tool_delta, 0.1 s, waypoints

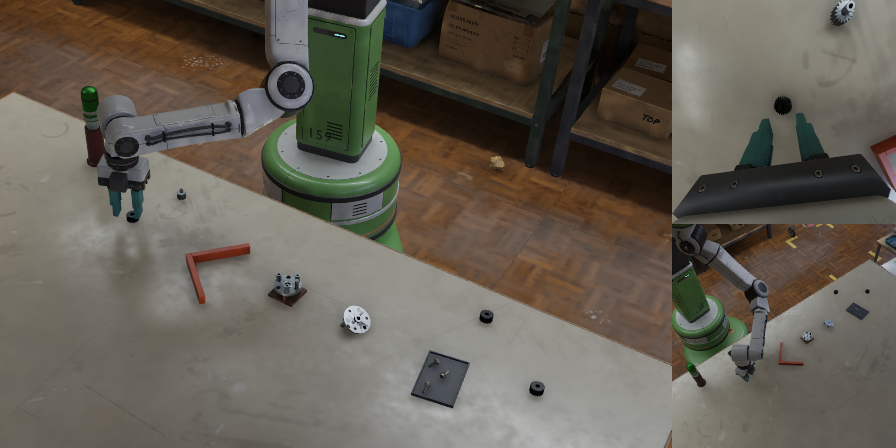R -371 1307 1639, 0 100 0, 99 0 -12, 34. Base. Camera 1349, 3 63 78, 100 -5 0

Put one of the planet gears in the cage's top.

R507502515500500501498 B500500500
